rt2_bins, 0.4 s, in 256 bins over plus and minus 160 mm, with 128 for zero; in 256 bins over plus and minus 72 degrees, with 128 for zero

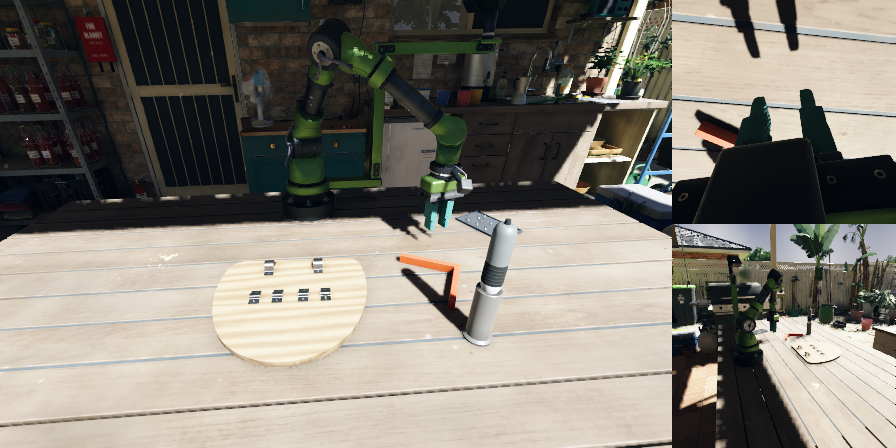R 243 321 61, -2 0 -100, -28 96 0, 30. Camera 906 29 422, -88 5 -47, 7 100 -2

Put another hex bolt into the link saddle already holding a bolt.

0 84 186 127 128 126 136 173
